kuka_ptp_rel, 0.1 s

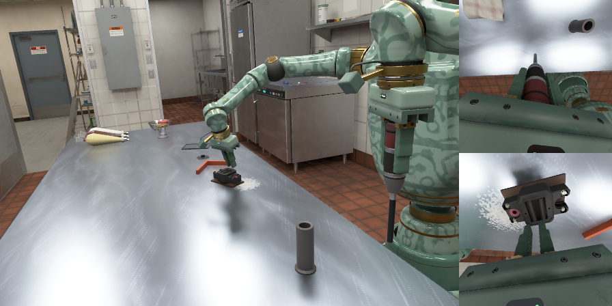R joints 103 46 -128 66 -103 91 -38, 511 -444 72, -26 -14 -96, 46 -89 0, 14. L joints 103 63 -78 108 144 -130 -102, 459 322 292, 1 0 -100, -28 -96 0, 34. Torso joints 291. Base. Camera 853 741 480, -26 -92 -28, -95 30 -8

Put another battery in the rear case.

R: PTP_REL {A1 0.19, A2 0.31, A3 0.65, A4 0.29, A5 -0.79, A6 0.94, A7 -0.26}
L: PTP_REL {A1 -0.20, A2 -0.03, A3 0.03, A4 -0.05, A5 -0.18, A6 0.11, A7 -0.12}
L: GRIP(23.6)
